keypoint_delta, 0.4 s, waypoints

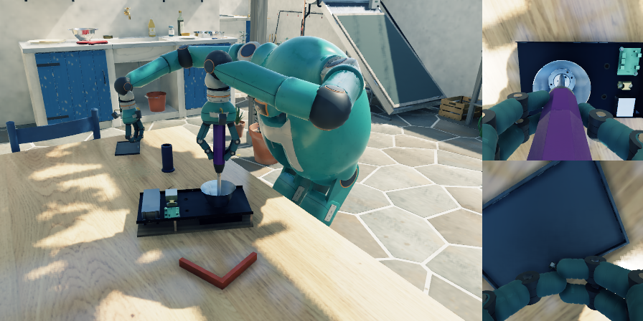R -427 565 1499, 11 99 1, 22 -3 97, 0, tips 0 -6 129, 12 4 130, -12 4 130. L -55 393 959, -1 100 -2, -99 -1 -13, 22, tips 0 20 145, 12 -20 146, -12 -19 146. Base. Camera 590, 1 39 92, 100 -1 0

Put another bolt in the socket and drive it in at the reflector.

R509462465528485449520495449t500502499i500499499m500499499 L483445505515500507486499502t500485494i500513495m500512496 B500500500
